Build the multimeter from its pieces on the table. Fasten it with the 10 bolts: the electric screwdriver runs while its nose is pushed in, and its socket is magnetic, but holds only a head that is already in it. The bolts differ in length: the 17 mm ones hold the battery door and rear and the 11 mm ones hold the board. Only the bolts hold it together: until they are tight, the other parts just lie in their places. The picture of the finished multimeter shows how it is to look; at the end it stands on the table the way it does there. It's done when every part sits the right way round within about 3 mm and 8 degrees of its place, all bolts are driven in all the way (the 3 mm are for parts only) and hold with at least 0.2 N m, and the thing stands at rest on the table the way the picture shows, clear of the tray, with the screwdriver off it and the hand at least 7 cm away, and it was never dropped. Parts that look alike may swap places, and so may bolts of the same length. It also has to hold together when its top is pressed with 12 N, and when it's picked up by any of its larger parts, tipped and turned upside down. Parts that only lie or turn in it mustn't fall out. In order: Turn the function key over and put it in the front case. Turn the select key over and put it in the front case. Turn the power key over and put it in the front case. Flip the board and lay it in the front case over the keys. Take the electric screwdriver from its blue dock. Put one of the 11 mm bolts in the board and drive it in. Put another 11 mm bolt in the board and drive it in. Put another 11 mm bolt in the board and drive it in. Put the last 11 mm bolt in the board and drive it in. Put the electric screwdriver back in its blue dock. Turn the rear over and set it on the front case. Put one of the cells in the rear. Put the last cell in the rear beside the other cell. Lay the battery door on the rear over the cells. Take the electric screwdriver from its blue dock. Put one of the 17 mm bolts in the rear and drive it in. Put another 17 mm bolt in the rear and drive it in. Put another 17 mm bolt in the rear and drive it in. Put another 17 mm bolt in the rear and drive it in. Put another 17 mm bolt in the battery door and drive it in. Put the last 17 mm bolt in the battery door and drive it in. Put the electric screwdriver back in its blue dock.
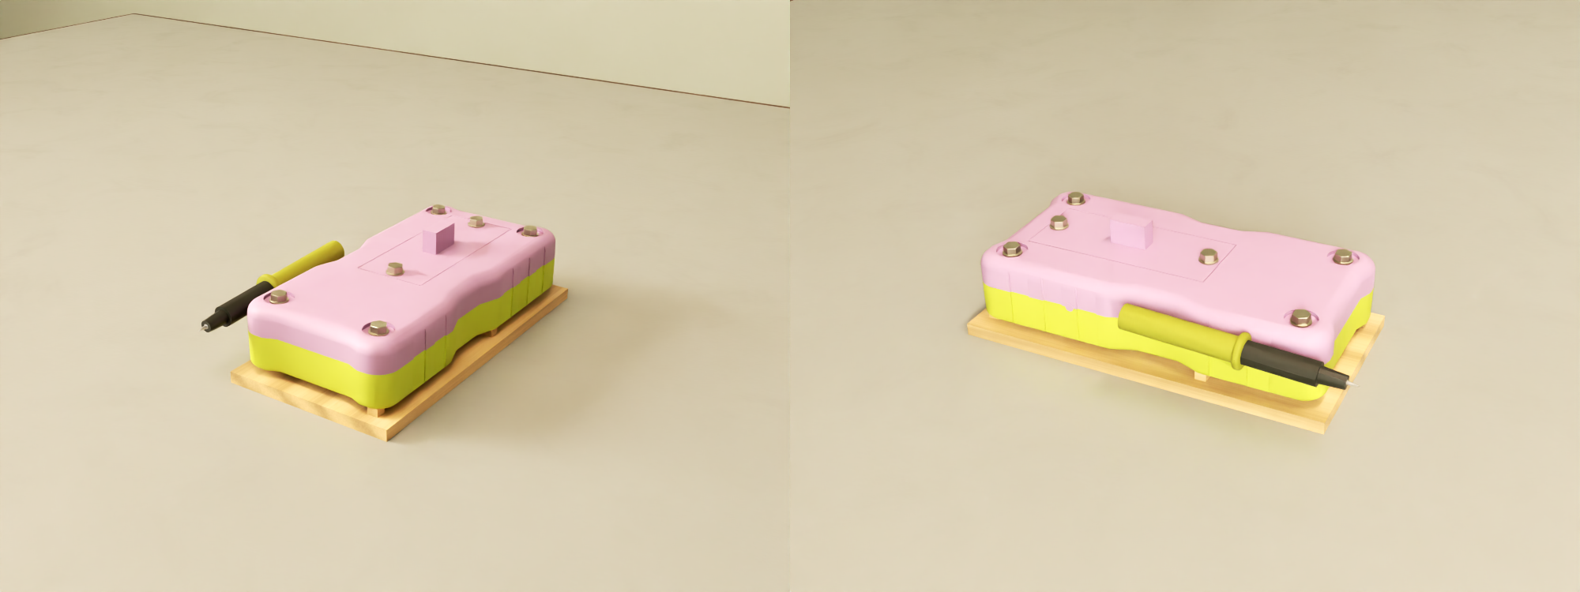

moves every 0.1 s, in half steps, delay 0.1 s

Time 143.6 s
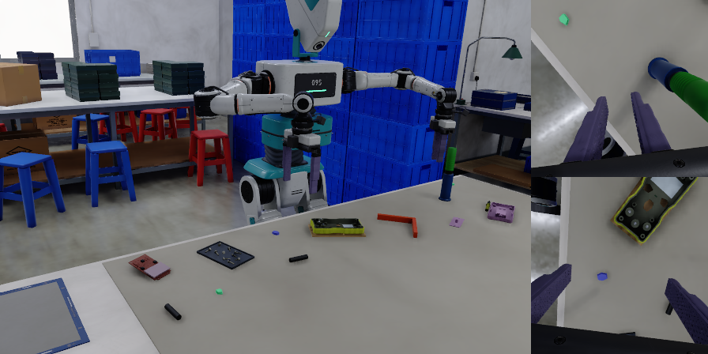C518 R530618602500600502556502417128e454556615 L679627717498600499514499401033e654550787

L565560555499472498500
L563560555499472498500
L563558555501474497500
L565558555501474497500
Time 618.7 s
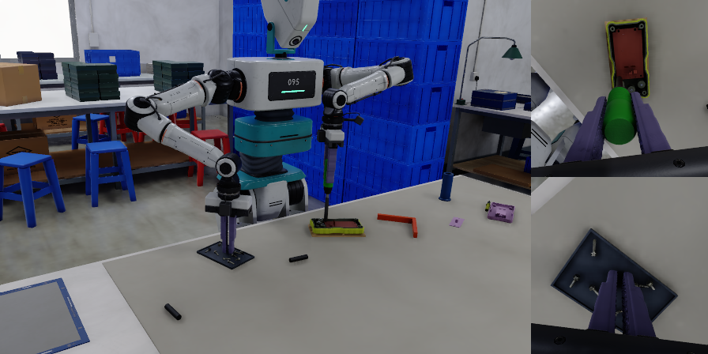C518 R475658566498600502598503482008e409560583 L551618614498600499512499401032e613531656

R497482493
R498488490
R499494492
hold
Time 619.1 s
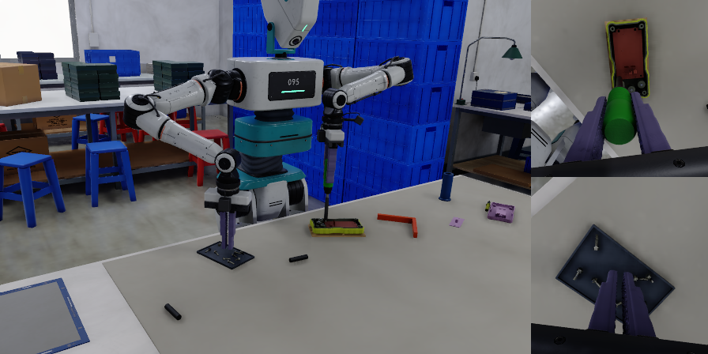C518 R475654564498600502598502482008e408558583 L551618614498600499512499401032e613531656

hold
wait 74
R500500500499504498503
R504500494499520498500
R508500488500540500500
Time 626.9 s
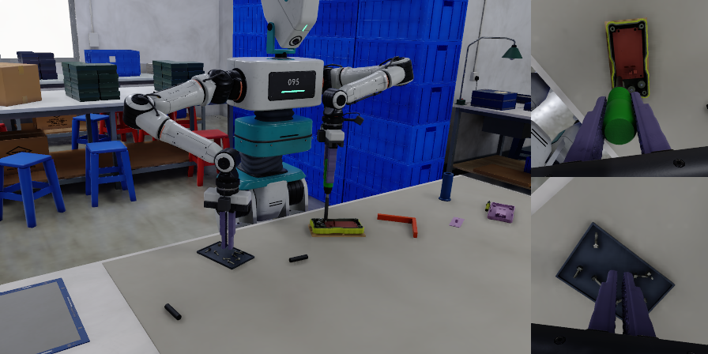C518 R475654563499600501598502479008e408558584 L551618614498600499512499401032e613531656

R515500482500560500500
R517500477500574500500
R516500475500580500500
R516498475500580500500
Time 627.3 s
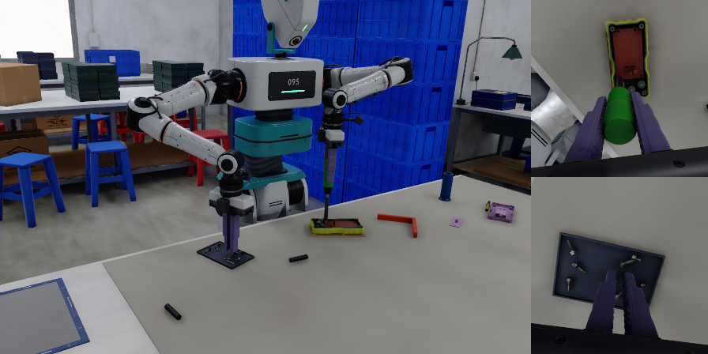C518 R479654558499600502577502436011e410560582 L551618614498600499512499401032e613531656

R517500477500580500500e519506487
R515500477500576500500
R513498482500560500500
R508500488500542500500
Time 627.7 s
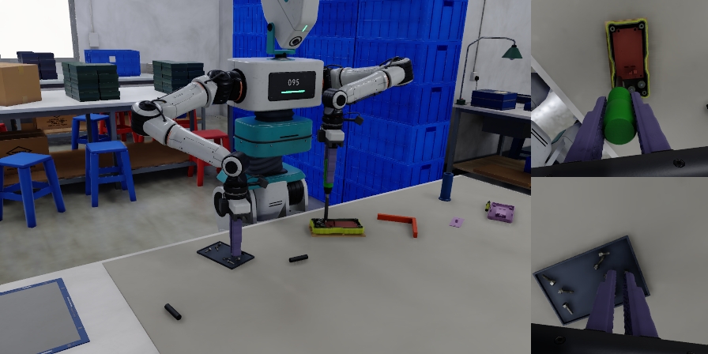C518 R482654552500600503529502404011e414562579 L551618614498600499512499401032e613531656

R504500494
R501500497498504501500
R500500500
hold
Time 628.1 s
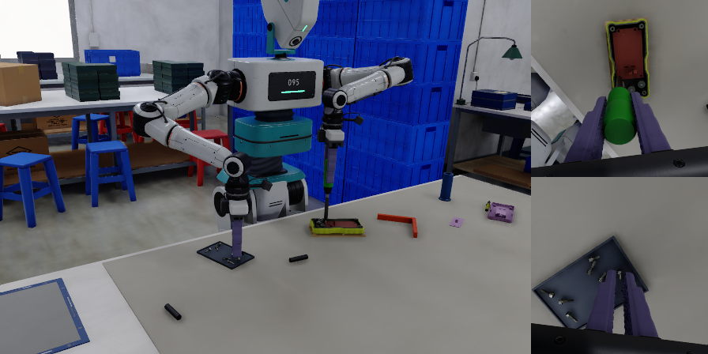C518 R483654551500600502516502401011e416563579 L551618614498600499512499401032e613531656

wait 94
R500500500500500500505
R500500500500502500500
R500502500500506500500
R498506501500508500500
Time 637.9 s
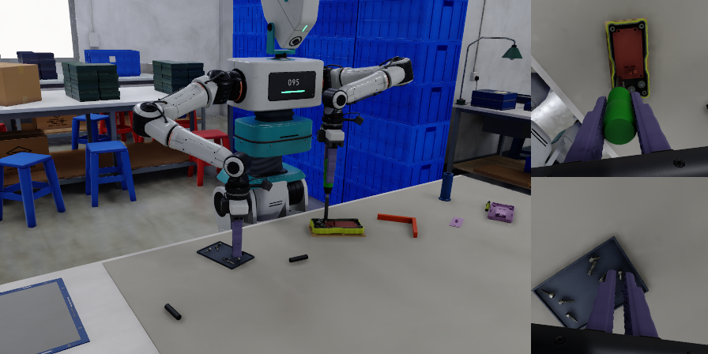C518 R483654551500600502515502401011e416563579 L551618614498600499512499401032e613531656

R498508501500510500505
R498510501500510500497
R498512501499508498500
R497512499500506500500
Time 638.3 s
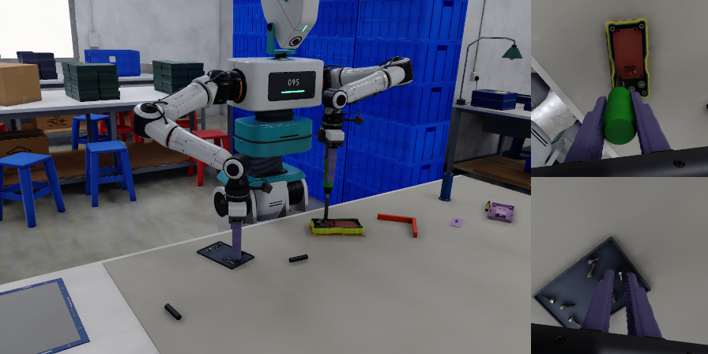C518 R482655551500600502508502400016e416563579 L551618614498600499512499401032e613531656

R497514499500502500507
R496512500
R490508497500500500500
R490504495
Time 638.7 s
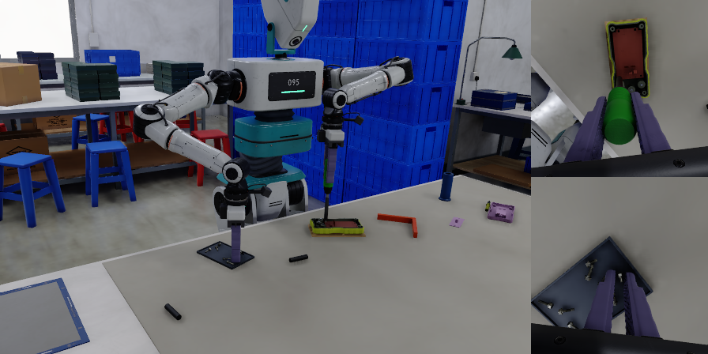C518 R482658551501600502506502400013e416564579 L551618614498600499512499401032e613531656

R490500497
R493502498
R497502499
hold
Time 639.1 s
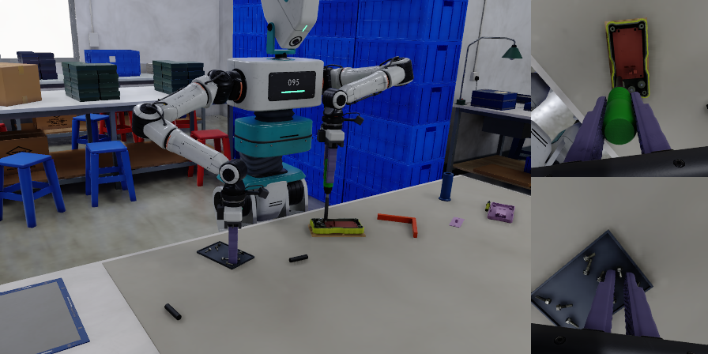C518 R480659550501600502506502400013e415564579 L551618614498600499512499401032e613531656

hold
hold
hold
hold
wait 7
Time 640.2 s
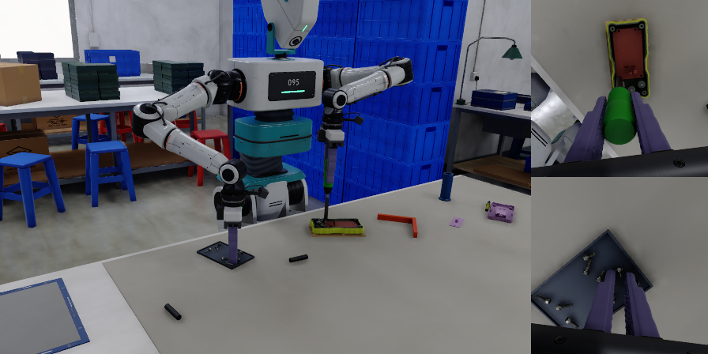C518 R480659550501600502506502400013e415564579 L551618614498600499512499401032e613531656

hold
hold
hold
hold
hold
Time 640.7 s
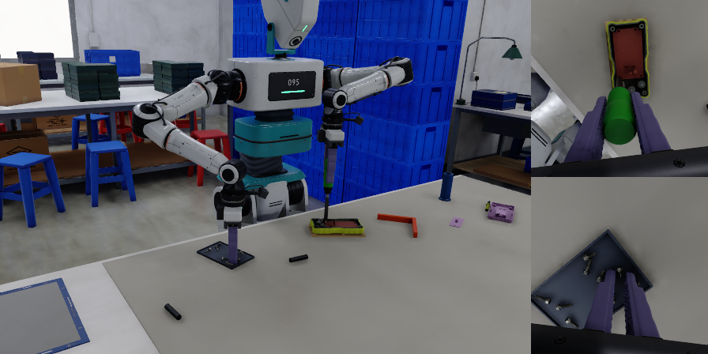C518 R480659550501600502506502400013e415564579 L551618614498600499512499401032e613531656

hold
hold
hold
hold
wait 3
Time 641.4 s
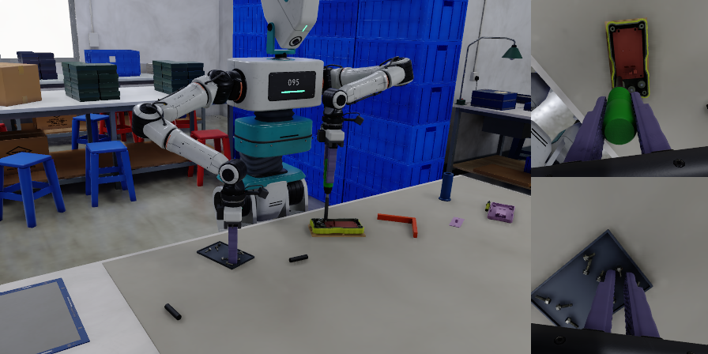C518 R480659550501600502506502400013e415564579 L551618614498600499512499401032e613531656

hold
hold
hold
hold
